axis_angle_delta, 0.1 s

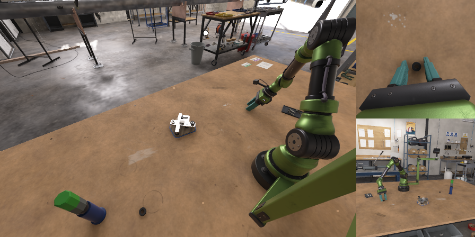R 304 -289 17, 38 18 -91, 44 -90 0, 42. Camera 46 452 550, 57 -42 -70, -59 -80 0

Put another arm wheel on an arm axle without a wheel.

position: 0.0 0.0 -0.1; rotation: 0.85 -0.08 0.52 0.2; gripper: 3.5
